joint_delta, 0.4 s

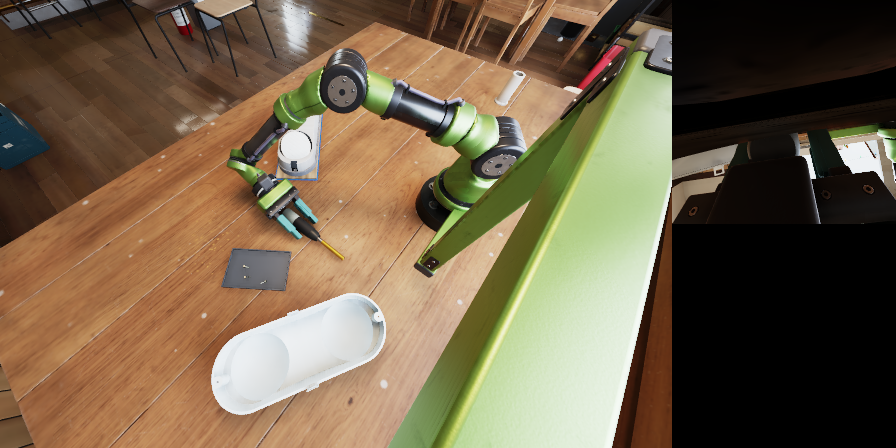R joints -30 67 8 68 -19 125 -16, 253 299 18, -89 0 -46, 0 -100 0, 48. Camera 21 451 527, 30 -36 -88, -77 -64 0

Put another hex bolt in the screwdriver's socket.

R516500515442439568465501
